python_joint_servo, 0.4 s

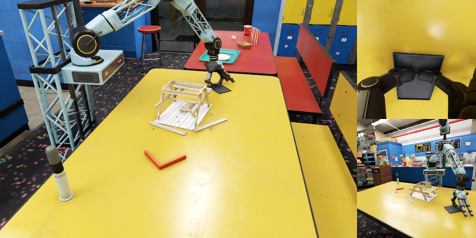R joints -33 59 2 82 -18 38 9, 731 411 8, 12 -11 -99, 78 63 3, 4, tips 0 -15 157, 30 125 157, 0 12 160, -30 125 157. Torso joints 509. Base. Camera 729 -1325 729, -13 86 -49, 99 14 -1
arm.servo_j([-0.583, 1.026, 0.035, 1.430, -0.310, 0.665, 0.165])
arm.gripper.move(0.004)
arm.move_thumb(0.000, -0.015, 0.157)
arm.move_index(0.030, 0.125, 0.157)
arm.move_middle(0.000, 0.012, 0.160)
arm.move_ring(-0.030, 0.125, 0.157)
torso.move(0.509)
base.move(0.000, 0.000, 0.000)

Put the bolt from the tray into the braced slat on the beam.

arm.servo_j([-0.583, 1.026, 0.035, 1.432, -0.310, 0.662, 0.165])
arm.gripper.move(0.000)
arm.move_thumb(0.000, -0.010, 0.157)
arm.move_middle(0.000, 0.007, 0.160)
